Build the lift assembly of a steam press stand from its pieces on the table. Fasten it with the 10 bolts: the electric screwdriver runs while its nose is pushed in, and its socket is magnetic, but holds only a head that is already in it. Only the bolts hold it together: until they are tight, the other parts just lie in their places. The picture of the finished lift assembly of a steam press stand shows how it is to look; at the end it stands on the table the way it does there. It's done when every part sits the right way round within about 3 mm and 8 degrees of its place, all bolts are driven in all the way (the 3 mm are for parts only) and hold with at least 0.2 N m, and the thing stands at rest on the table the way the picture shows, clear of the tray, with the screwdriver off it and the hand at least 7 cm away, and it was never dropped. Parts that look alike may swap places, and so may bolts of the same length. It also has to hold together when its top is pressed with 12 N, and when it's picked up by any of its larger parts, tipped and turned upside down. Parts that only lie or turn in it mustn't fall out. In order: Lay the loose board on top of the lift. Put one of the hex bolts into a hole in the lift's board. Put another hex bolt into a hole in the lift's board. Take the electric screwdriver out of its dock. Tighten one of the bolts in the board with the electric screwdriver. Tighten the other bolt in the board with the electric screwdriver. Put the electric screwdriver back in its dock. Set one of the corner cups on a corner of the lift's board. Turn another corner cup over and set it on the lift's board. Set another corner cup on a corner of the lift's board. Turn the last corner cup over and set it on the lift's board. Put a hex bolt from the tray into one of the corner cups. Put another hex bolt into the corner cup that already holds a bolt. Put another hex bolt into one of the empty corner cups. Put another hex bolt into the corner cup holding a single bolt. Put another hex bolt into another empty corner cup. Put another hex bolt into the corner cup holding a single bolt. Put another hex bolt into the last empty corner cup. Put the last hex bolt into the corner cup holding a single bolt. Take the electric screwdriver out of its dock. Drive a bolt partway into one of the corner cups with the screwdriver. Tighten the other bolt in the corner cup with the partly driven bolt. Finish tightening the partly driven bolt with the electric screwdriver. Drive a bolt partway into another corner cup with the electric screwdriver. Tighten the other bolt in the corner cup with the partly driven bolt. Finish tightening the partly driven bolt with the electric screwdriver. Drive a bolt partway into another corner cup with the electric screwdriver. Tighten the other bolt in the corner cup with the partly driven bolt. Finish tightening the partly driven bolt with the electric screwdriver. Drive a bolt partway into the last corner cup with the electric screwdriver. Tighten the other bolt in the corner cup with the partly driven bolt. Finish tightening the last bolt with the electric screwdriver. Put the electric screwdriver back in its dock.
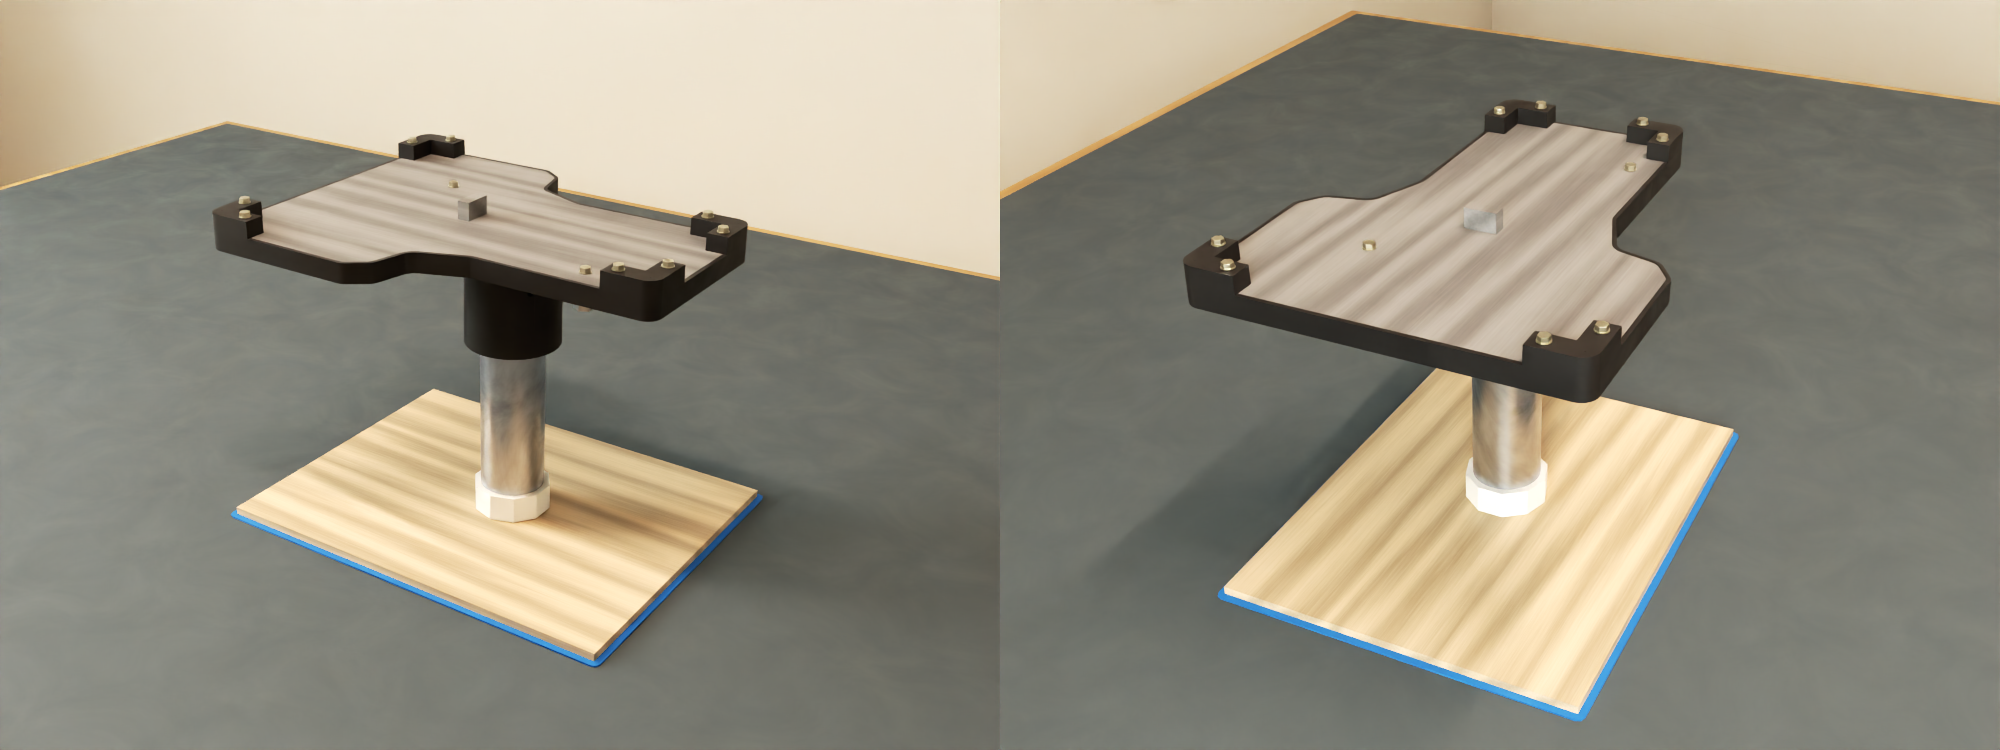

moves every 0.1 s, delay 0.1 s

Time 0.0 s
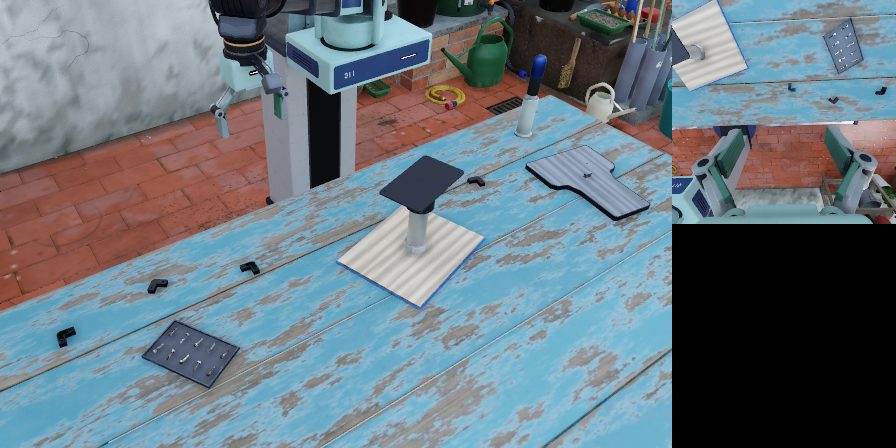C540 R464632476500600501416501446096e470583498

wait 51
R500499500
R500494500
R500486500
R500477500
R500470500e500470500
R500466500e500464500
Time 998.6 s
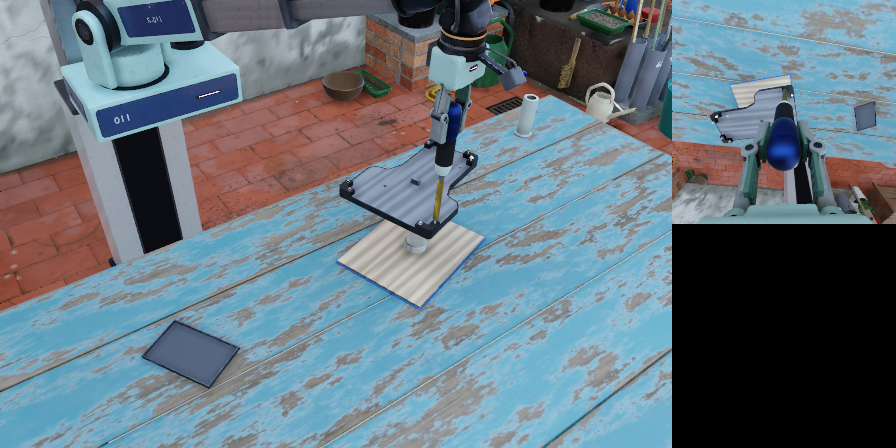C540 R543621456499600503427501431034e524571468

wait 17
R499499501
R499500501
hold
R500501500
R500501500
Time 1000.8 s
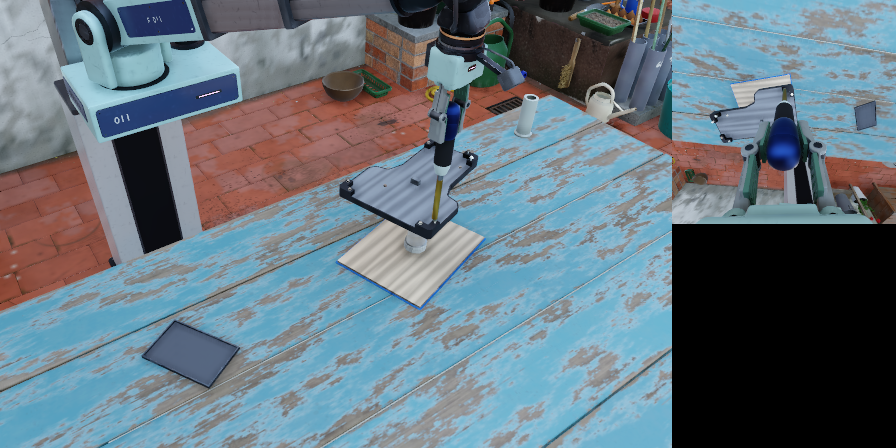C540 R543621457499600503427501431034e523571469

R500501500
R500501500
R500502499
R500503500
hold
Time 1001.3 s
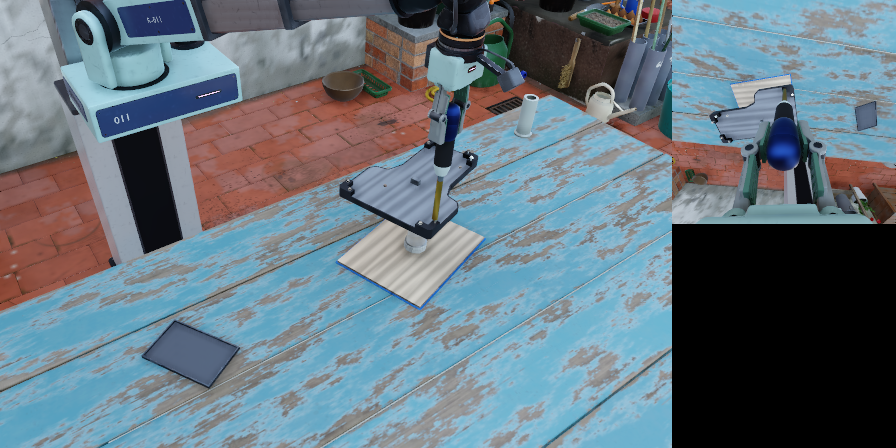C540 R543622457499600503427501431034e523572468

R500504500
hold
hold
R500503500
hold
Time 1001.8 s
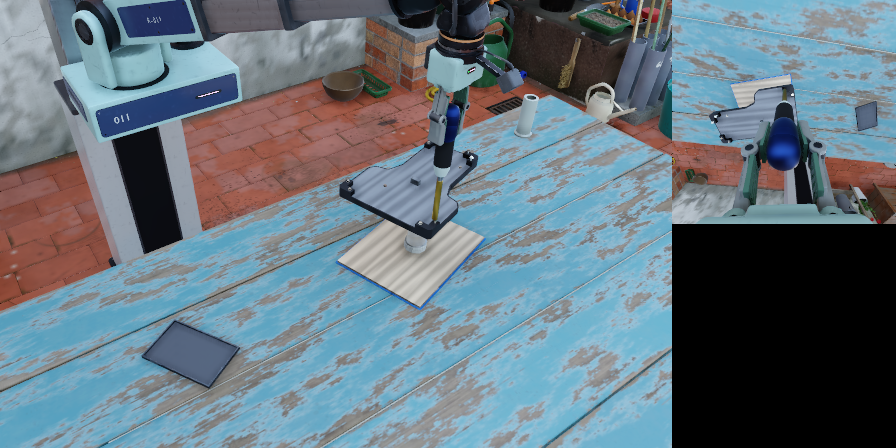C540 R543622457499600503427501431034e523572468

hold
R499503500
hold
hold
R500502500
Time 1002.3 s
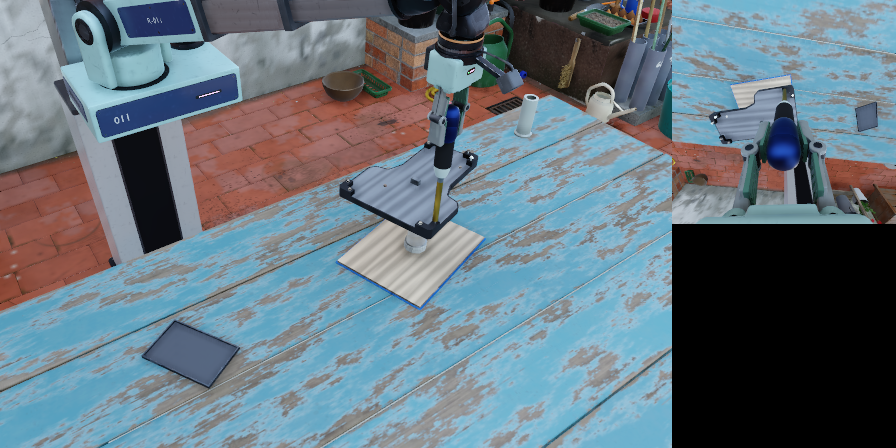C540 R543622457499600502427501431034e523573469

hold
R500503500
hold
R499503500
hold
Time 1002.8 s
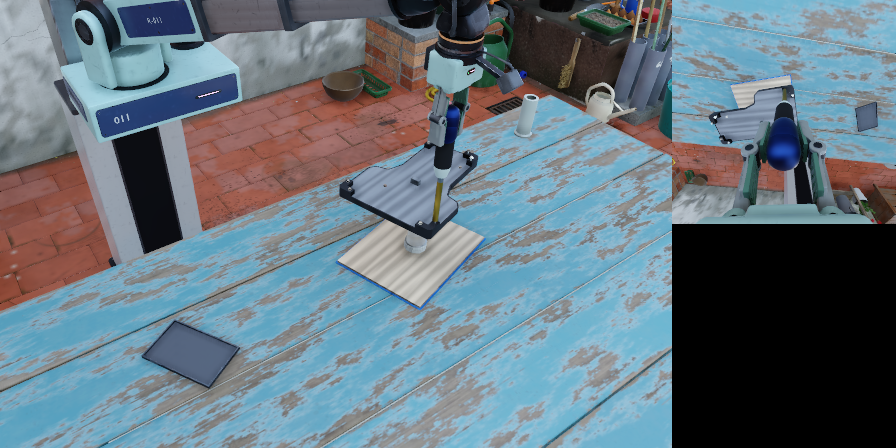C540 R543623457499600502427501431034e523573469

hold
R500503500
hold
hold
R500503500
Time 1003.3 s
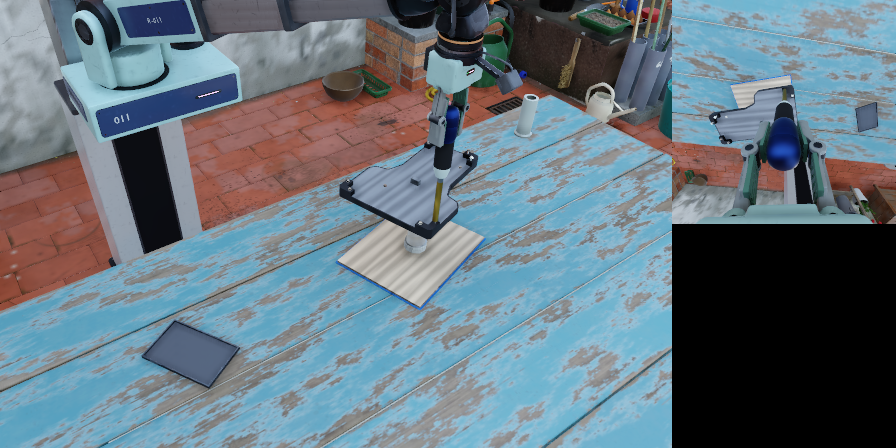C540 R543623457499600502427501431034e523573469

R500504500
hold
hold
hold
hold
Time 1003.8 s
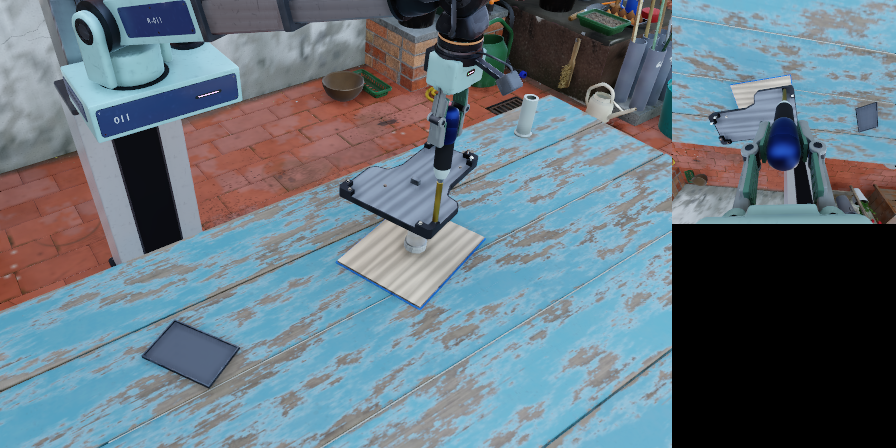C540 R543623457499600502427501431034e523573469

R500503500
hold
hold
hold
R500503500
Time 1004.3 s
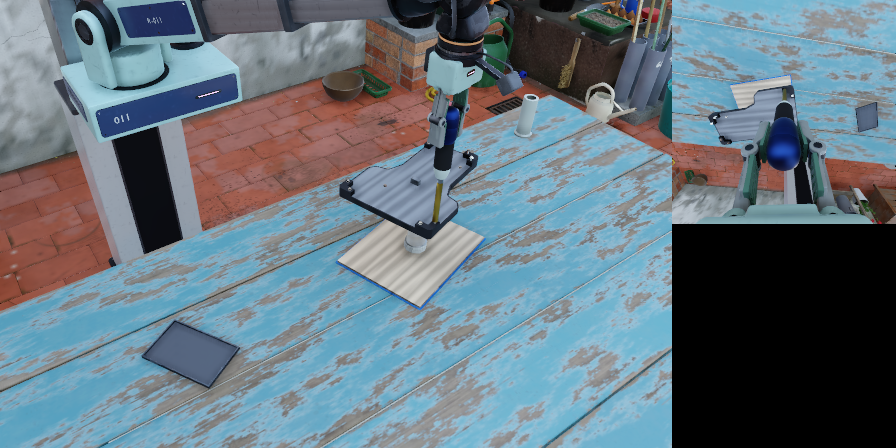C540 R543623457499600503427501431034e523573469

R499504500
hold
hold
hold
hold
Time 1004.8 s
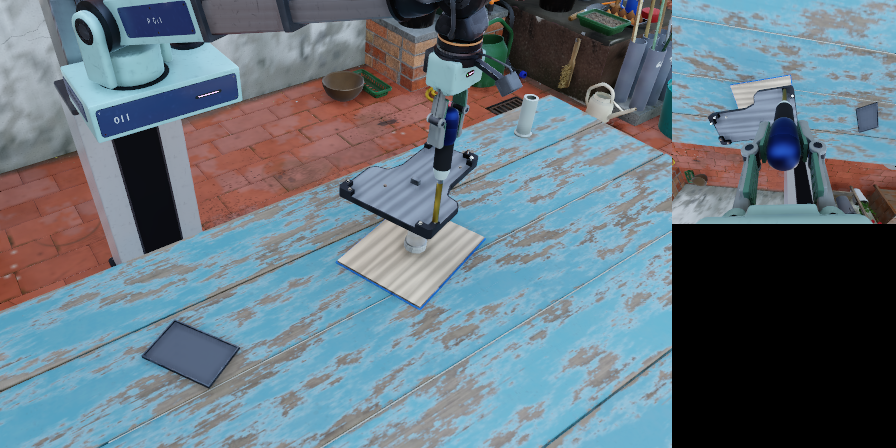C540 R543623457499600502427501431034e523573469

R499504500
hold
hold
R500503500
hold
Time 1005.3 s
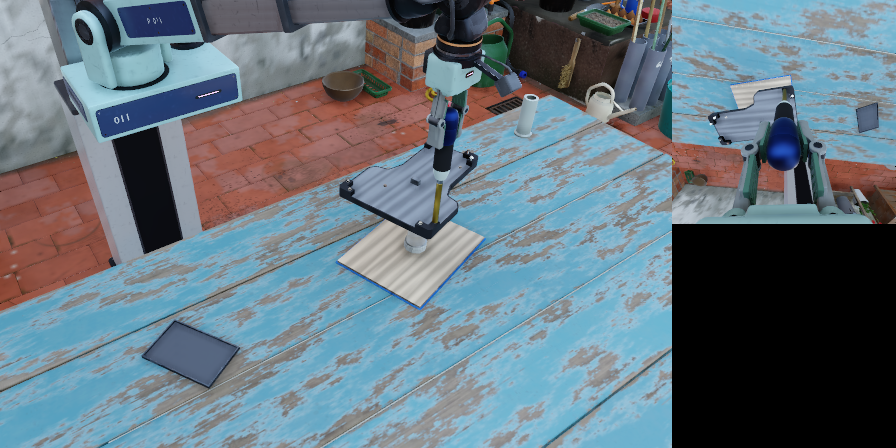C540 R542624457500600502427501431034e523574469

R501503499
hold
hold
hold
hold
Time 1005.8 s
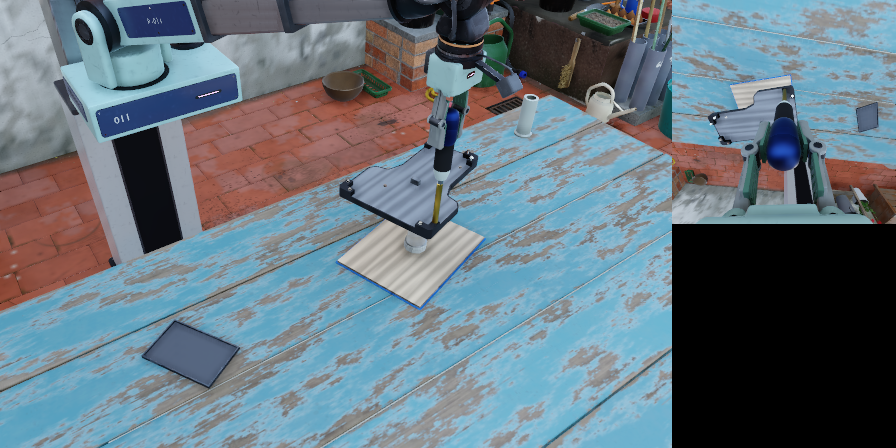C540 R543624456499600503427501431034e523574468

hold
hold
hold
hold
hold
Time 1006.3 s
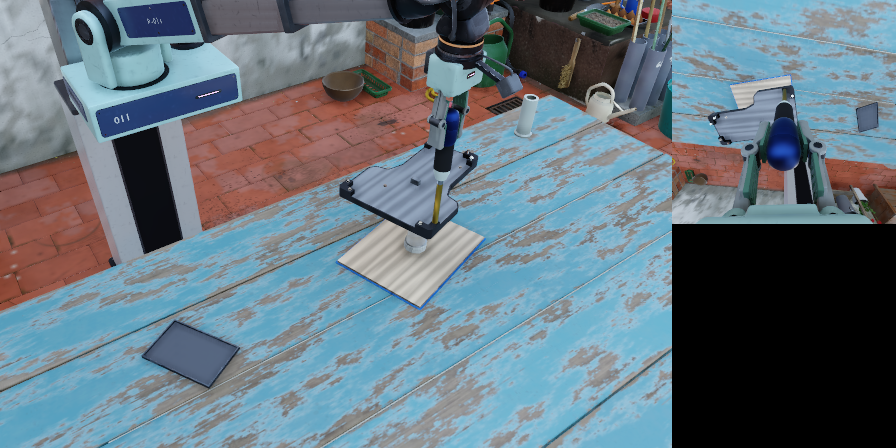C540 R543624456499600503427501431034e523574468

hold
hold
hold
hold
hold
